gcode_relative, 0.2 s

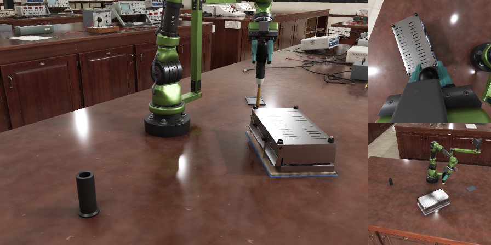R 280 162 269, 26 -44 -86, -87 -50 -1, 39. Camera 789 -906 479, -58 74 -35, 79 62 0

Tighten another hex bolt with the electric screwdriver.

G91 G1 X-0.5 Y-1.8 Z-0.4 A0.0 B0.0 C0.0 S29.2
